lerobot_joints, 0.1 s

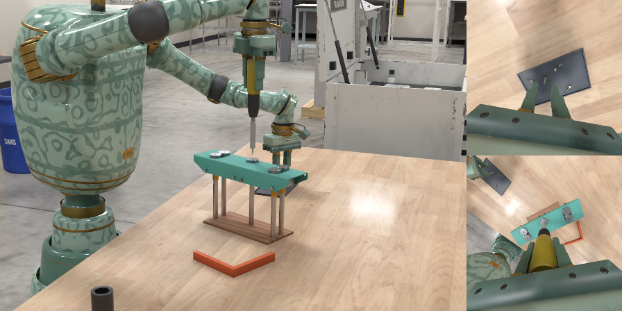R joints 117 12 -91 73 148 -122 49, 525 -43 369, 0 0 -100, 82 -58 0, 34. L joints 51 43 -50 88 94 -112 32, 506 306 47, 0 0 -100, -60 -80 0, 26. Torso joints 311. Base. Camera 1033 -1607 635, -32 91 -26, 94 34 1
{"right_j1.pos": 116.6, "right_j2.pos": 12.4, "right_j3.pos": -90.7, "right_j4.pos": 73.4, "right_j5.pos": 148.1, "right_j6.pos": -121.7, "right_j7.pos": 49.1, "right_grip.pos": 31, "left_j1.pos": 50.5, "left_j2.pos": 43.2, "left_j3.pos": -49.9, "left_j4.pos": 88.0, "left_j5.pos": 93.8, "left_j6.pos": -111.7, "left_j7.pos": 31.8, "left_grip.pos": 23, "t1.pos": 311.4, "forward.pos": 0.0, "left.pos": 0.0, "turn_left.pos": 0.0}

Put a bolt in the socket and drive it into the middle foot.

{"right_j1.pos": 116.3, "right_j2.pos": 12.4, "right_j3.pos": -90.6, "right_j4.pos": 73.5, "right_j5.pos": 147.6, "right_j6.pos": -121.4, "right_j7.pos": 48.9, "right_grip.pos": 22, "left_j1.pos": 50.5, "left_j2.pos": 43.2, "left_j3.pos": -49.9, "left_j4.pos": 88.0, "left_j5.pos": 93.8, "left_j6.pos": -111.7, "left_j7.pos": 31.8, "left_grip.pos": 23, "t1.pos": 311.5, "forward.pos": -0.1, "left.pos": -0.1, "turn_left.pos": 0.0}
